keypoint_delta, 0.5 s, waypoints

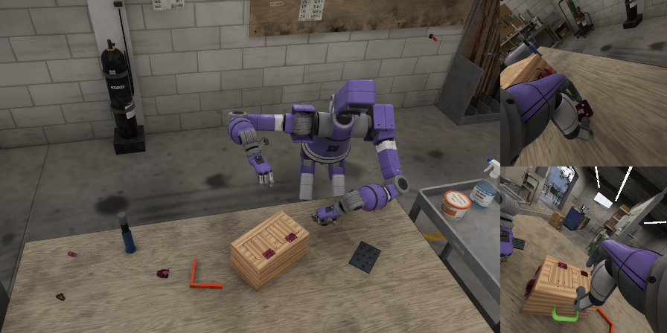R 103 1089 1165, 14 94 -31, 39 -34 -86, 30, tips 16 16 107, 16 78 108, 6 43 75, -10 40 66. L 383 1331 1184, 2 100 5, 98 -1 -18, 22, tips 16 -21 107, 17 -72 107, 6 -45 64, -10 -42 57. Base. Camera 1386, 2 64 77, 100 -3 0

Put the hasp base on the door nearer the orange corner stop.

R500500500498502504502499496t500500500i500500500m500500500r500500500 L516425375477499518511499482t500498499i500504499m500500500r500500500 B500500500
